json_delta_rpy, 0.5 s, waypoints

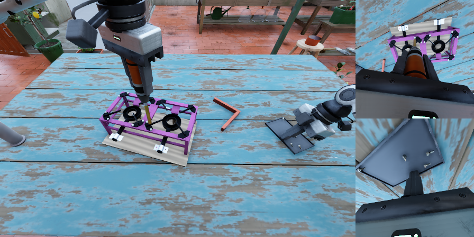R 413 -404 18, 1 37 -93, -100 2 0, 0. L 385 83 273, 0 0 -100, 61 79 0, 34. Base. Head 0 50. Camera 117 0 473, 64 0 -77, 0 -100 0

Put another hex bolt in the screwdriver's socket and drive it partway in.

{"right": {"position": {"x": -0.2, "y": -0.1, "z": 0.0}, "rotation": {"roll": 0.0, "pitch": 0.1, "yaw": 0.0}}, "left": {"position": {"x": -0.1, "y": -0.2, "z": 0.9}, "grip": 0.22}, "base": {"forward": -0.1, "left": 0.0, "turn_left": 0.0}}
